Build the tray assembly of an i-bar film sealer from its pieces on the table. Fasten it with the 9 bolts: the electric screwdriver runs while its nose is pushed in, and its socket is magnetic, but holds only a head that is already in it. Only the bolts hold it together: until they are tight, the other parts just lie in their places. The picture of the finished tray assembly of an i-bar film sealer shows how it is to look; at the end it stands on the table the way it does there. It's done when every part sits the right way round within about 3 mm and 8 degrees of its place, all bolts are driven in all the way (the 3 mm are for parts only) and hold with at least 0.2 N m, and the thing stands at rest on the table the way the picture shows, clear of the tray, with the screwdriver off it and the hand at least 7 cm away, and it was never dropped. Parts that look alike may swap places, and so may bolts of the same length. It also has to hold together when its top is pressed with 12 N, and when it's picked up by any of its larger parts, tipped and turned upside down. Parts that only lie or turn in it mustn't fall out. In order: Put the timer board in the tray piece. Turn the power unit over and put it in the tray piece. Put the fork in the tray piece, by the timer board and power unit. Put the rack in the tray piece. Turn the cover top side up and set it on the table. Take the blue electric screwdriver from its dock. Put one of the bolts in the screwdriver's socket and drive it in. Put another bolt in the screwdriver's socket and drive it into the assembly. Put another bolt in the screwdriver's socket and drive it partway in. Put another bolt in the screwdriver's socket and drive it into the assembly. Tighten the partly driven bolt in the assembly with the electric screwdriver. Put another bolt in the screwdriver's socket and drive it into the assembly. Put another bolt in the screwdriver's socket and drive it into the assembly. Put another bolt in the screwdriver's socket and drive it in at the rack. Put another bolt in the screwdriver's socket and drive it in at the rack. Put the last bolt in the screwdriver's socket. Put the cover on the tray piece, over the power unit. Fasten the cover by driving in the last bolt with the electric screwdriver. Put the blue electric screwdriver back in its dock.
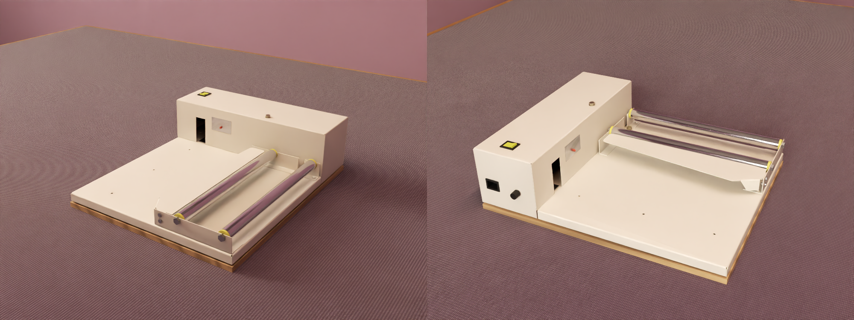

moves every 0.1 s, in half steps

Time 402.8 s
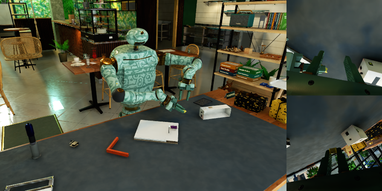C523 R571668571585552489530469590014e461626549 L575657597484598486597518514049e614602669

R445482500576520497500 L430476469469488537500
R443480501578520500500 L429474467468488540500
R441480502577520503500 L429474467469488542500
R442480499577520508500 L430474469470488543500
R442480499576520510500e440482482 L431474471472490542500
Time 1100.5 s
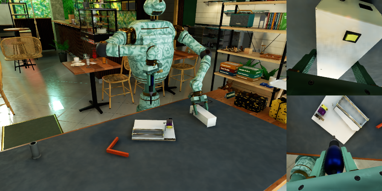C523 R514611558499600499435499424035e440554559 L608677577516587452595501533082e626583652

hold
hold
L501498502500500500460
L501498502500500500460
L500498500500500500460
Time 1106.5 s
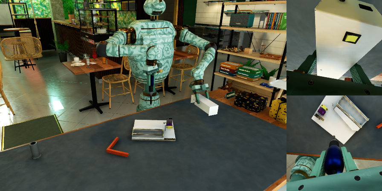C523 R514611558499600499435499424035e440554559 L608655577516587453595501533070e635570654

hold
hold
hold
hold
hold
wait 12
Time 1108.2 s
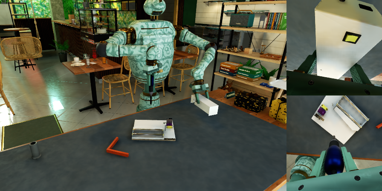C523 R514611558499600499435499424035e440554559 L608655577516587453595501533070e635570654

B500499500
B500494500
B500486501
L496496500499500498500 B500476501
L496496500 B500467501
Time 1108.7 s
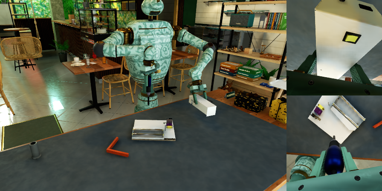C523 R508610554499600499435499424035e435554556 L602655574516586452595501533070e630570652

B499459502
B499454502
B500451502
B500448502
B499449502
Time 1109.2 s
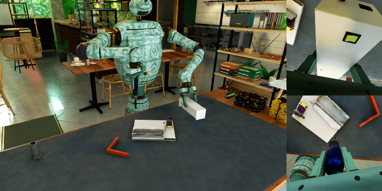C523 R487611541499600499435499424035e415554544 L580655562516586452594500533070e609570641

B499451502
B500456502
B500462501
B499470501
B499478501
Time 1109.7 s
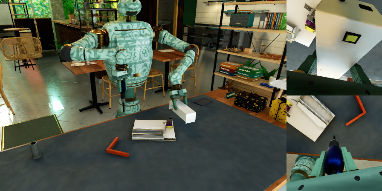C523 R470611532499600499436499423035e396554532 L564655552517586453594500534070e590570630

B500489500
hold
hold
hold
hold
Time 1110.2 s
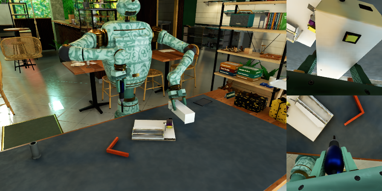C523 R468611531499600499436499423035e394554531 L562655551517586452594500534070e587570629

hold
hold
hold
hold
hold
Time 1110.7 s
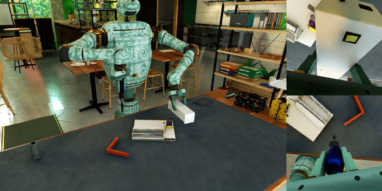C523 R468611530499600499436499423035e394554531 L562655551517586452594500534070e587570629

hold
hold
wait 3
L498498501
L493496495500506500500
L486494485500514500500
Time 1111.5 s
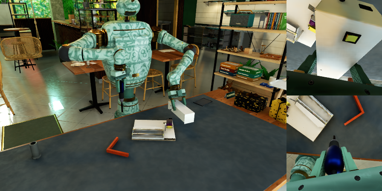C523 R468611531499600499436499423035e394554531 L561655551516586452595500532070e587570628

L475490472501524502500
L468488460501532502500
L464490453500536500500
L462496454500538500500
L468502462500532500500
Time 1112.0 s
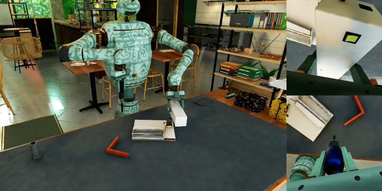C523 R468611530499600499436499423035e394554531 L553653540501587451600501503070e583568621

L479508475500522500500
L490510489
L496508497498504501500
hold
hold
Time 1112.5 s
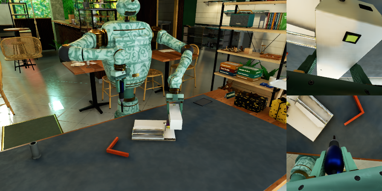C523 R468611531499600499436499423035e394554531 L550656537495587451600501493070e580569618

hold
hold
hold
hold
hold
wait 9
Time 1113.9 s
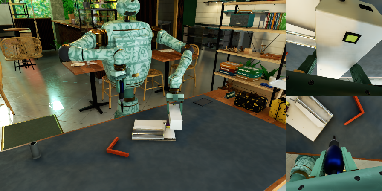C523 R468611530499600499436499423035e394554531 L550656537495587451600501493070e580569618

hold
hold
hold
hold
hold
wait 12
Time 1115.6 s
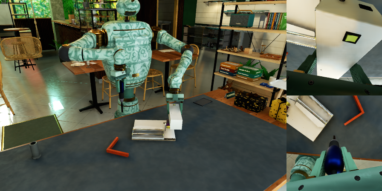C523 R468611530499600499436499423035e394554531 L550656537495587451600501493070e580569618

hold
L498498501
L492498502
L487498504
L477502507e494500492
L470506508
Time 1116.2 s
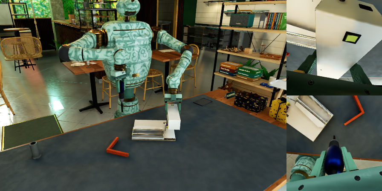C523 R468611531499600499436499423035e394554531 L547656537495587451600501493070e579569617

L472512507
L479522508497500499500
L490530507496500500500
L496534506496500500500
L500530504
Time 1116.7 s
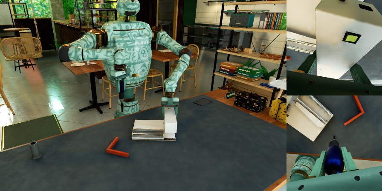C523 R468611531499600499436499423035e394554531 L543664539496586449600501493070e577575617

L503524505497500499500
L502516504
L502510504498500501500
hold
hold
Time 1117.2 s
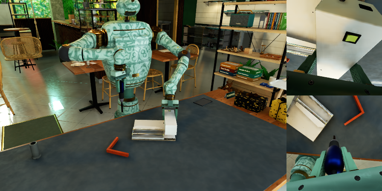C523 R468611530499600499436499423035e394554531 L543668539495585448600501493070e575578618

L500498500
hold
hold
hold
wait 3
L500500500
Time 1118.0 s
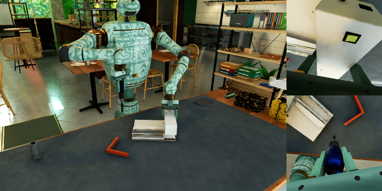C523 R468611530499600499436499423035e394554531 L543668539495585448600501493070e575578618

L500504500
L501506502
L501508502
L498510501
L498510501
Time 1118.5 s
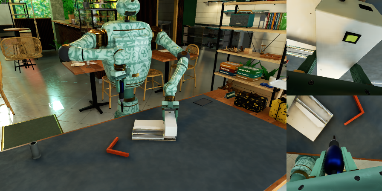C523 R468611530499600499436499423035e394554531 L544670539495585448600501493070e574580618

L498506501
L500504500
L499504498
L499502498
L499500498
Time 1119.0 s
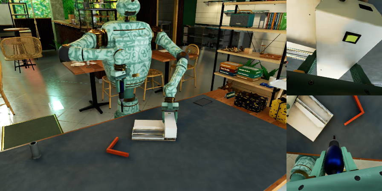C523 R468611530499600499436499423035e394554531 L543672538495585448600501493070e573581618

L501500497
L500500496502500499500
L498502496502500499500
L498502496502500499500
L498502496
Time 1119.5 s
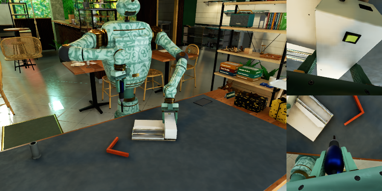C523 R468611531499600499436499423035e394554531 L543673538496586450600501493070e571581616

L499500498500500500500
L500500500
hold
L500500500
hold
